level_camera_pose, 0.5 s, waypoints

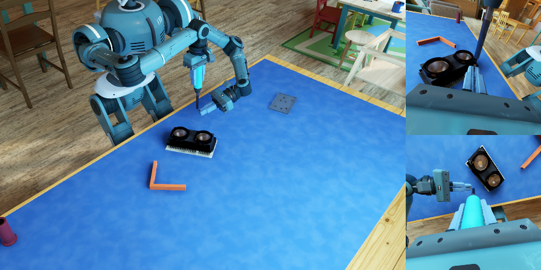R -8 789 1251, -1 100 0, -68 0 -73, 34. L 12 952 1261, -85 30 -44, -46 2 89, 2. Base. Camera 1056, 1 65 76, 100 -2 0
R498697563499600500432500427034 L503738565415530456454502589002 B500500500

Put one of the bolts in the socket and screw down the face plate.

R498698563499600500432500426000 L501738564415527456454500589003
